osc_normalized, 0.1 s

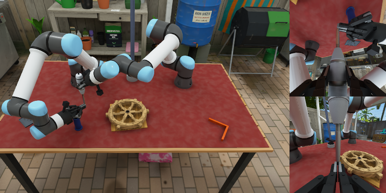R 509 -293 152, -77 63 -10, 63 77 0, 2. L 496 -269 312, -41 -66 -64, 85 -53 1, 37. Camera 1388 25 1001, -76 5 -65, 3 100 4

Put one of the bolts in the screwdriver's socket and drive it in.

[0.000, 0.000, 0.000, 0.000, 0.000, 0.000, 1.00, 0.001, 0.003, -0.005, 0.000, 0.000, 0.000, 0.36]
